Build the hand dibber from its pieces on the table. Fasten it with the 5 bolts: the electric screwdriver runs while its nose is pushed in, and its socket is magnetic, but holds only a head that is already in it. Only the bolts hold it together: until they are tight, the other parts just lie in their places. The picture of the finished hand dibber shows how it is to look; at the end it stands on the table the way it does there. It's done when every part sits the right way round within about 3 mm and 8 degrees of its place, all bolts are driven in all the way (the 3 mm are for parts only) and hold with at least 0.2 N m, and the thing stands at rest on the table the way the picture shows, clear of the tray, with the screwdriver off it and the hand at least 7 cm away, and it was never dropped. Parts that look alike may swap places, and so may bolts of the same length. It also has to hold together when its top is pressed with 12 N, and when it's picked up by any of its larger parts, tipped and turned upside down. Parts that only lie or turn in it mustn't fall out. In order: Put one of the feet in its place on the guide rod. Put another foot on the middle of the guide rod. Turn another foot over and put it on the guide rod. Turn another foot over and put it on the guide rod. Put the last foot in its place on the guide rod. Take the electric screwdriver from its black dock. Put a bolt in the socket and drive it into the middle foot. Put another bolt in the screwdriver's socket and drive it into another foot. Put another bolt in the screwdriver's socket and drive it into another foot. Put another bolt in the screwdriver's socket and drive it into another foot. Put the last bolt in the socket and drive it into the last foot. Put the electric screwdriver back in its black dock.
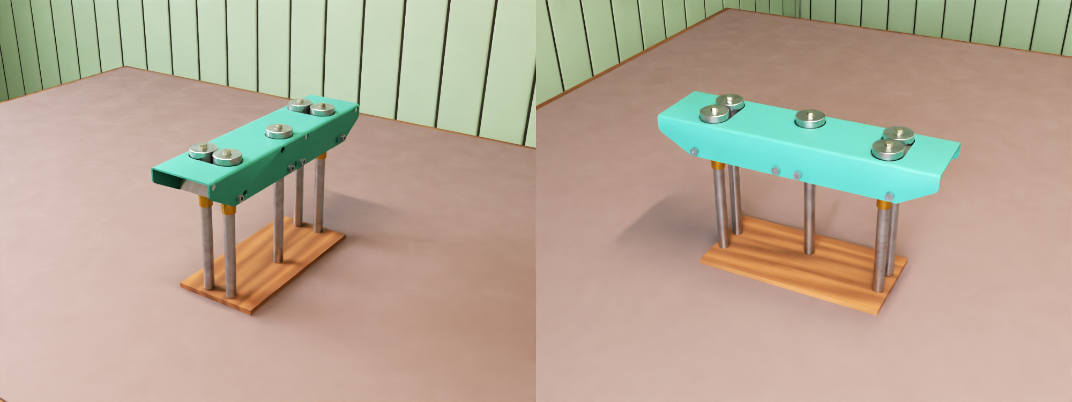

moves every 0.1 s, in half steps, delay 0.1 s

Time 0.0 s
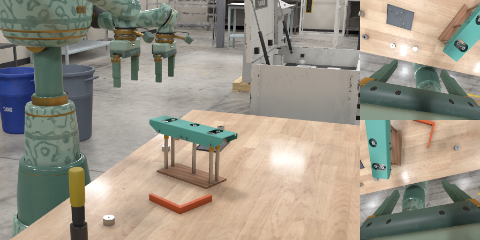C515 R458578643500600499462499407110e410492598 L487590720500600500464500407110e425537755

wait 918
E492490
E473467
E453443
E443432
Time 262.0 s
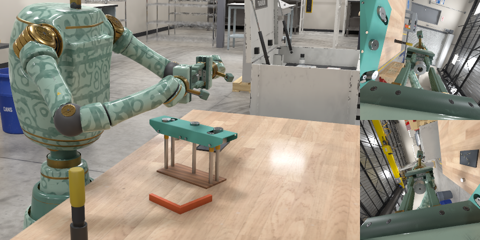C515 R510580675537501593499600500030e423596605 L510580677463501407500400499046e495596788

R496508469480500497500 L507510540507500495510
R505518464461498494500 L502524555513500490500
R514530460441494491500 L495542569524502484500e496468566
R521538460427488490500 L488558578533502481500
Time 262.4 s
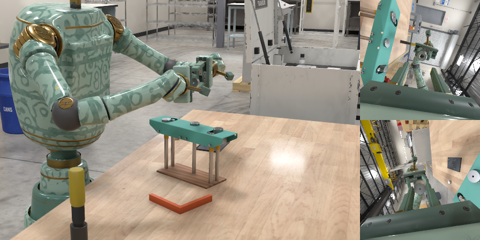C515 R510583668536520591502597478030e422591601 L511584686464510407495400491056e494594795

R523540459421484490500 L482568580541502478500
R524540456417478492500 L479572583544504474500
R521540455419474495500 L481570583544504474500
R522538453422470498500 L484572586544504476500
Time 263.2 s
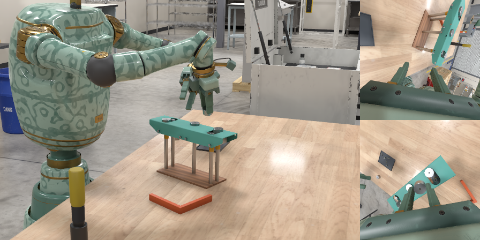C515 R520600647511595529536523410030e446562607 L505615723475572435462431438056e487577822

R513534467453472512500 L482566591545508478500
R507536480473484508500 L481566589546508480500
R502532493488492503500 L482566591546508480500
R497520499 L484564590546508480500
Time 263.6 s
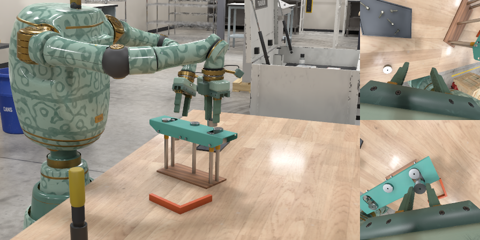C515 R523608641501600501550500413030e454558618 L501630743486592464449462423056e483572828

R498508501 L484560584544508481500
R499504503501500502500 L484560575538508483500
L489556558530506488500
R499498503500500500500 L494548535519502495500
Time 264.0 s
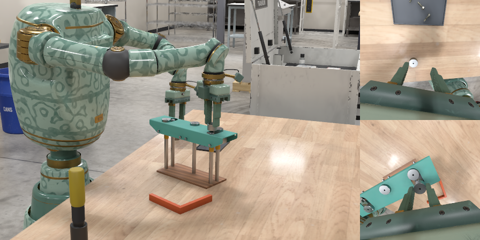C515 R523610641501600500551500414030e455560619 L499643760498600493442493419056e480572831

L496538517511502496500
L495522504
L498508501
hold
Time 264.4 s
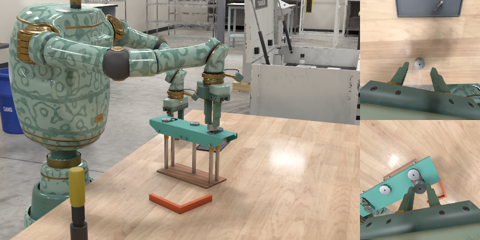C515 R523610641501600500551499414030e455559619 L498650764500600500441501420056e479575830

hold
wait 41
R498502501
R498504501
R498504501
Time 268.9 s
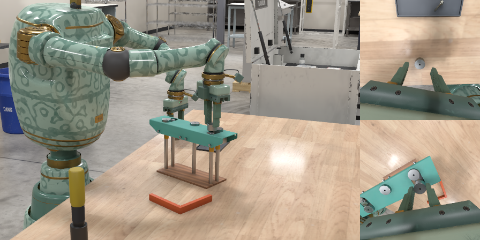C515 R523610641501600500551499414030e455560619 L498650764500600500441501420056e479575830

R498504501
R501506502
R501508502
R501506502
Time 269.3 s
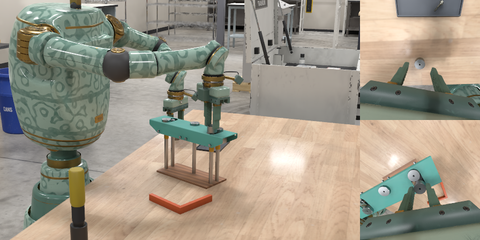C515 R523612641501600500551500414030e455561619 L498650764500600500441501420056e479575830

hold
R498500501
R498500501
R499502498
hold
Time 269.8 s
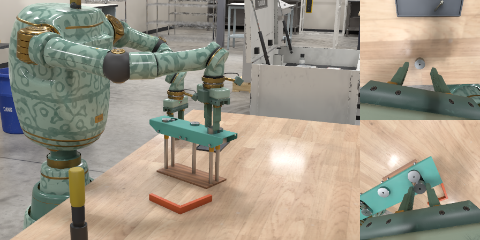C515 R523613641501600500551499414030e455561620 L498650764500600500441501420056e479575830

R498500501
hold
R498502501
R498504501
R500506500
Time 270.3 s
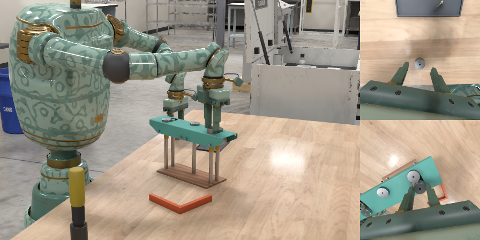C515 R523613641501600500551499414030e455562619 L498650764500600500441501420056e479575830

R500508500
R500508500
R500508500
hold
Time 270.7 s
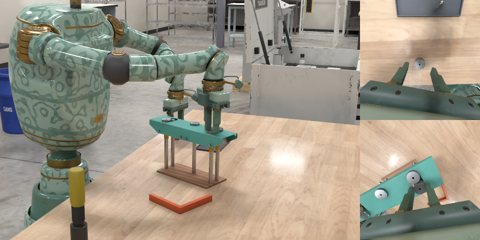C515 R523615641501600500551500414030e455563620 L498650764500600500441501420056e479575830

hold
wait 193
L500500500500500500490
L500502500
L500508500
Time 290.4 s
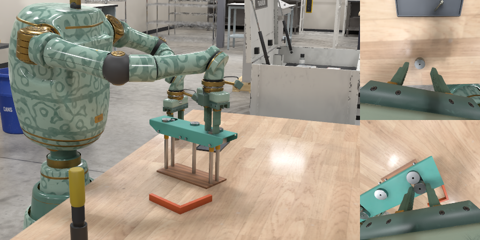C515 R523616641501600500551499414030e455563620 L498650764500600500441501420056e479575830

L498518501
L498524501
L500524500
L502522499
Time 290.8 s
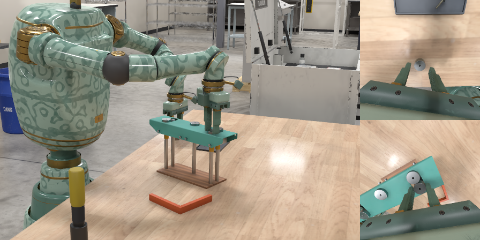C515 R523616641501600500551499414030e455563620 L498653764500600500441501419046e479576829

L501514502
L500506500
hold
L500500500
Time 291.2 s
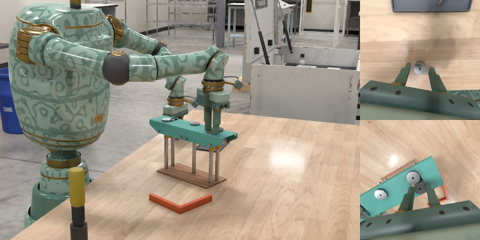C515 R523616641501600500551499414030e455563620 L498657764500600500441501420046e479578829

L500500500500500500460
L500498500500500500460
L500498500500500500460
L500498500500500500490
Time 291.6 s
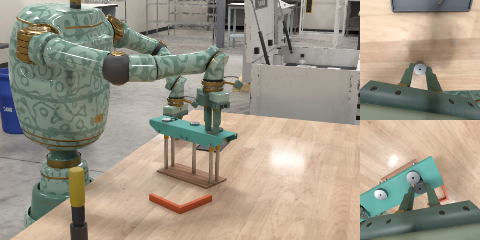C515 R523616641501600500551499414030e455563620 L498657764500600500441500420030e479578829

L500500500500500500490
L500500500500500500490
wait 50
R500504500500500500514 L500496500
R500504500500500500508 L500494500
R500500500 L499484498
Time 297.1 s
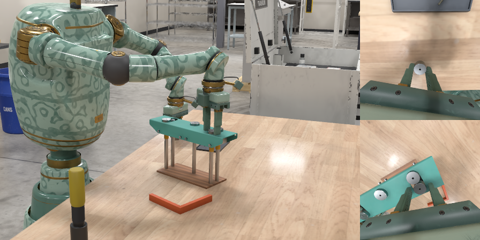C515 R523616641501600500551499414044e455563620 L498657764500600500441500420030e479578829

R498494501 L499470496500502500500
R495486498500500500518 L498456484500508500500
R490476491 L497446465500518500500
R482472475 L497440443500530500500
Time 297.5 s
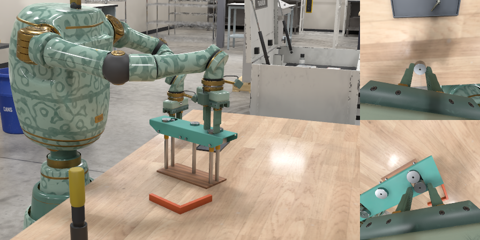C515 R522615641501600500551499414038e455562619 L498651762500600500439500421030e480576829

R467472455500502500500 L497436426500538500500
R454478438 L496436418501542502500
R443482426500502500500 L495436416500544500500
R438484419500502500500 L497436415500544500500
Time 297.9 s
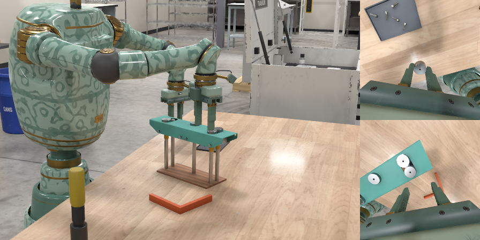C515 R514609630501600500550499413056e448560610 L498636746500600500417500444030e489578819

R441486420501502502500 L495438416500544500500
R443486419501504502500 L495438416500544500500
R442484418 L494436414500544500500
R439484416 L494436414500544500500
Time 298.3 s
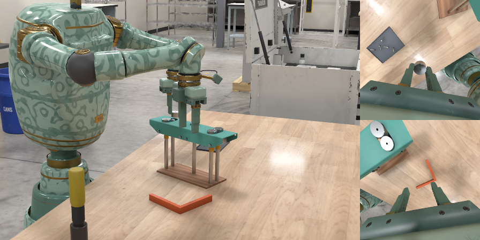C515 R502606613502600500548499412056e435559597 L497622727500600500403500474030e501576801

R438486419501502502500 L495438416500544500500
R438488419501504502500 L495440416500544500500
R441490420 L494446414498544501500
R441488420500502500500 L493458410497544499500e507486407
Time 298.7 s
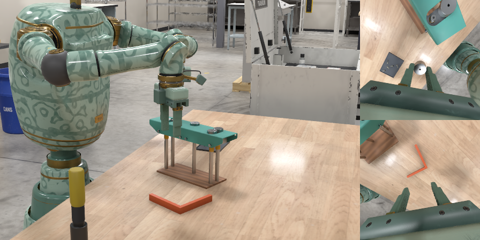C515 R489603595501600500546500411056e420557588 L496609709500600501400500508030e508568780

R441488420498504501500 L492476409497542499500
R438488419498504501500 L493492412499540498500
R438486419 L495504420499536498500
R439486421500502500500 L496514439497526499500e479530442
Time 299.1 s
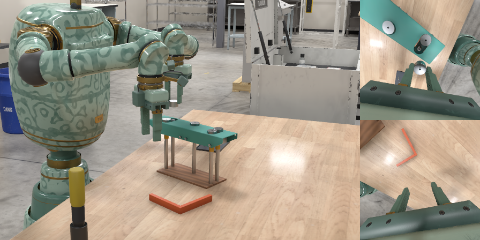C515 R476601577501600500544499410056e407556583 L495605689500600501408500539030e508566759

R440488423500504500500 L498524467498514501500
R440488423 L499526487498506501500
R441488422 L501518497
R443486419498504501500
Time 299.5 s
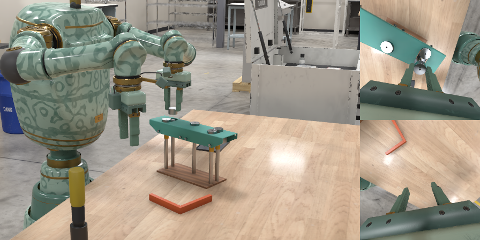C515 R463598560502600500543499410056e396555581 L495609682500600500412499548030e505571751

R443486421 L500502500499500498500
R441486422500504500500
R441488422
R442490424498502501500
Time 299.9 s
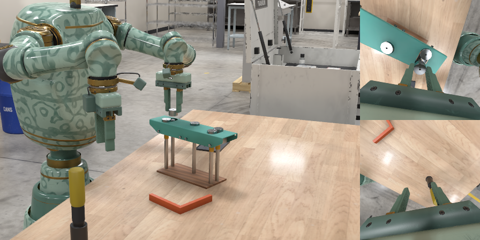C515 R450595542502600501541500409056e391554581 L495610682500600500412500548030e505572751

R446490429
R455496440498502501500
R471506460
R485510478498502501500
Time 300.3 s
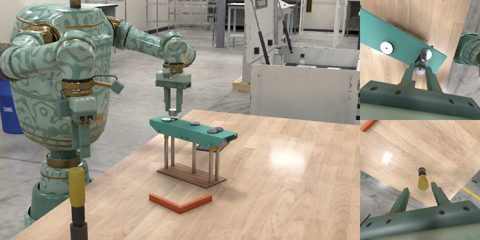C515 R439594528502600501539500408056e393553581 L495610682500600500412500548030e505572751

R494508490 L501498502
R499504496
hold
hold
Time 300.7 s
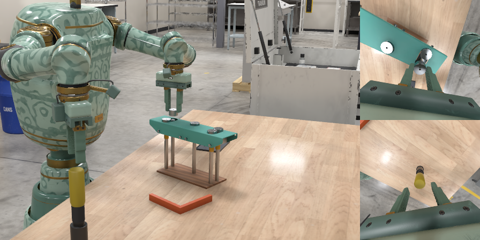C515 R438596526501600500539500408056e394553581 L495610682500600500412500548030e505572751

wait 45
L498500501
L498502501
L498506501
L498506501
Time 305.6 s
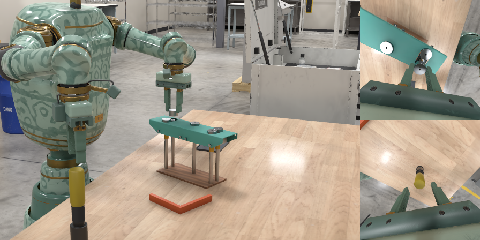C515 R438596526501600500539499408056e394553581 L495610682500600500412500548030e505573751

L500506500
L500508500
L498508501
L497506499
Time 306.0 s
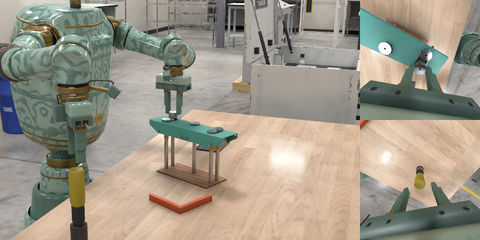C515 R438596526501600500539499408056e394553581 L495612682500600500412500548030e504574751

L499504498
L500504500
hold
L499500503
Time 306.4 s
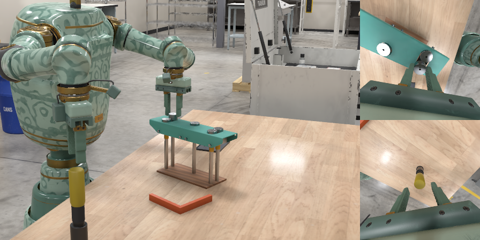C515 R438596526501600500539499408056e394553581 L495614682500600500412500548030e504575751

hold
L498500501
L500500500
L500502500
L498504501
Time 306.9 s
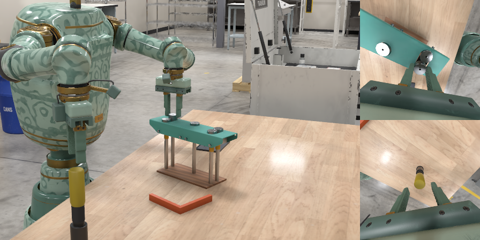C515 R438596526501600500539499408056e394553581 L495614682500600500412500548030e504576751

L500506500
L500508500
L500508500
L500508500
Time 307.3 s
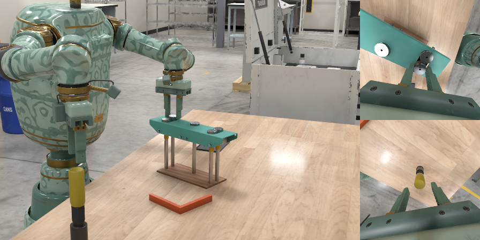C515 R438596526501600500539499408056e394553581 L495616682500600500412500548030e503577751

L500504500
hold
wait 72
L500502500500500500514
L500502500500500500508
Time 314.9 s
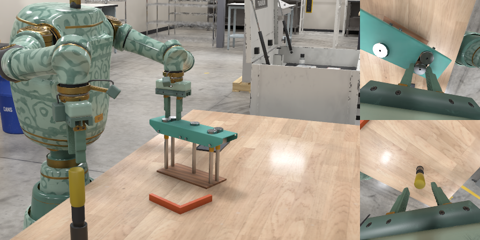C515 R438596526501600500539499408056e394553581 L495617682500600500412500548030e503578751

hold
hold
hold
L498498501
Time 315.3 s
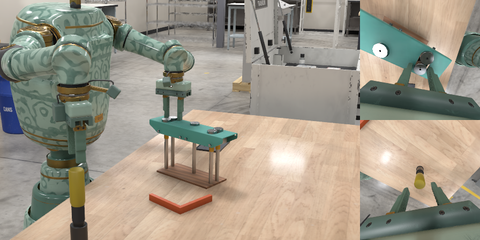C515 R438596526501600500539499408056e394553581 L495617682500600500412500548038e503578751

L499492503
L503480507500502500500
L509470518500504500500
L519468538500510500500e513486534
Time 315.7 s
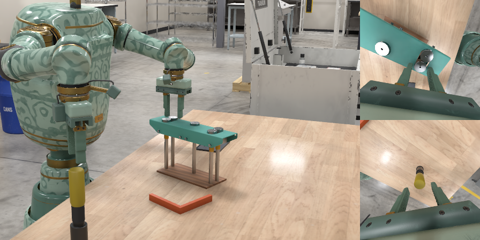C515 R438596526501600500539499408056e394553581 L496614683500600500413500549038e504576751

L533472556500514500500
L543484571500518500500
L550498577500522500500
L550522577501522502500e495534571
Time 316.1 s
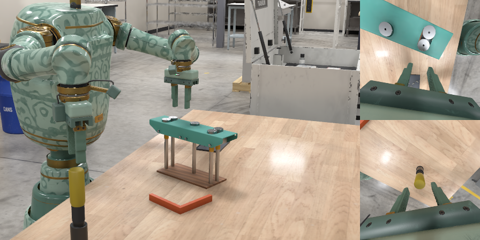C515 R438596526501600500539499408056e394554581 L503609696500600500419501558038e507574762

L550542573502520499500
L547554572502522499500
L546556572502522499500
L546556574500520500500e464558555
